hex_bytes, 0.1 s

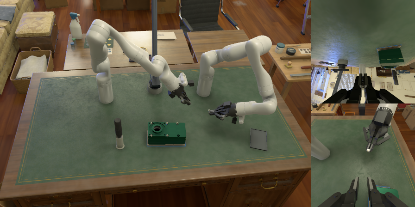R 203 1124 1142, 57 82 6, 12 0 -99, 19. L 361 1203 1128, -81 50 29, -34 0 -94, 4. Camera 1349, 2 71 70, 100 -2 0

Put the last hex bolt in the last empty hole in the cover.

800800800800800800C5B7B17E985874179779EFE8
